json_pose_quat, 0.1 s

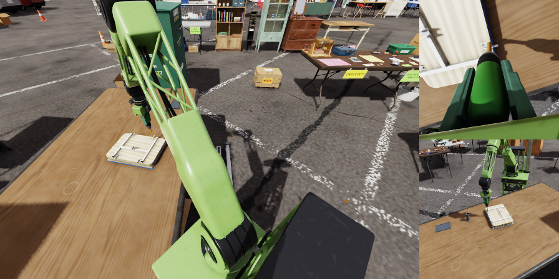R 824 -122 169, 0 0 -100, 56 -83 0, 33. Base. Camera -1 138 790, 51 -49 -71, -70 -72 0
{"arm": {"position": [0.824, -0.122, 0.169], "rotation": [0.002, -0.956, -0.294, -0.001], "gripper": 0.033}, "base": [0.000, 0.000, 0.000]}

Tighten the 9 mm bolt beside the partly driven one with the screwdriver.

{"arm": {"position": [0.824, -0.122, 0.168], "gripper": 0.000}}
